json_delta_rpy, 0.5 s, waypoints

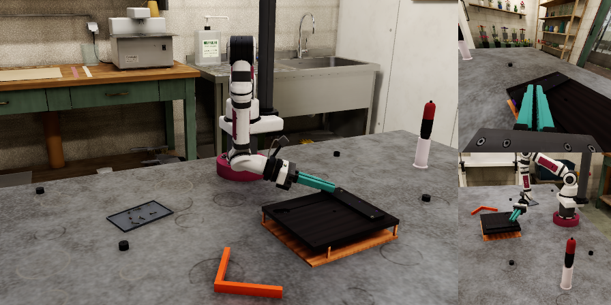R 362 87 81, 53 81 -26, 84 -55 -1, 6. Camera 1182 -538 537, -87 36 -34, 38 92 0

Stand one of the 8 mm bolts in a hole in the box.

{"arm": {"position": {"x": 1.0, "y": -0.6, "z": -2.0}, "rotation": {"roll": -0.1, "pitch": 0.2, "yaw": 0.5}, "grip": 0.00}}
